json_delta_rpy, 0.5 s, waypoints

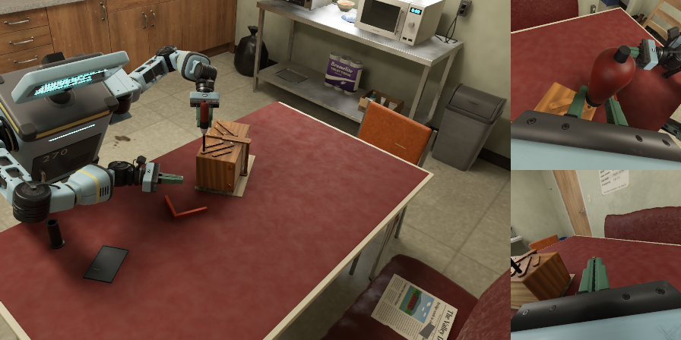R 512 193 209, 68 73 -10, 73 -68 0, 2. L 398 409 304, 54 -50 -68, -68 -73 0, 33. Base. Camera 1482 -586 1174, -51 63 -59, 73 68 8

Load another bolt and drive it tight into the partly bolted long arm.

{"right": {"position": {"x": 0.3, "y": 0.2, "z": -0.3}, "grip": 0.00}, "left": {"position": {"x": -0.3, "y": -0.2, "z": -3.0}, "rotation": {"roll": -0.1, "pitch": 0.3, "yaw": -0.1}, "grip": 0.21}}
